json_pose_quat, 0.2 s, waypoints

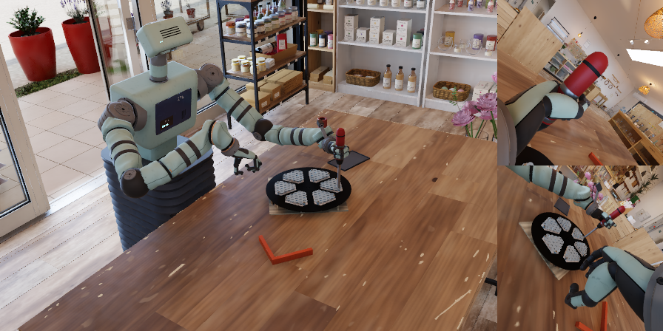R 504 -59 165, 0 0 -100, 64 77 0, 18, tips 14 18 91, 14 60 92, 5 36 62. L 717 142 194, 17 -98 4, -99 -17 -2, 0, tips 30 -55 86, 17 -30 60, 5 -29 59. Base. Camera 1446 -1197 1007, -56 68 -48, 79 60 -7
{"right": {"position": [0.504, -0.059, 0.165], "rotation": [0.000, 0.340, 0.941, 0.002], "gripper": 0.018, "thumb": [0.014, 0.018, 0.091], "index": [0.014, 0.060, 0.092], "middle": [0.005, 0.036, 0.062]}, "left": {"position": [0.717, 0.142, 0.194], "rotation": [0.460, 0.525, -0.450, 0.557], "gripper": 0.000, "thumb": [0.030, -0.055, 0.086], "index": [0.017, -0.030, 0.060], "middle": [0.005, -0.029, 0.059]}, "base": [0.000, 0.000, 0.000]}

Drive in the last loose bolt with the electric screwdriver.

{"right": {"thumb": [0.013, 0.018, 0.091], "middle": [0.005, 0.036, 0.063]}, "left": {"position": [0.717, 0.141, 0.193], "rotation": [0.459, 0.526, -0.451, 0.556], "thumb": [0.028, -0.058, 0.084], "index": [0.019, -0.038, 0.047], "middle": [0.005, -0.038, 0.048]}}
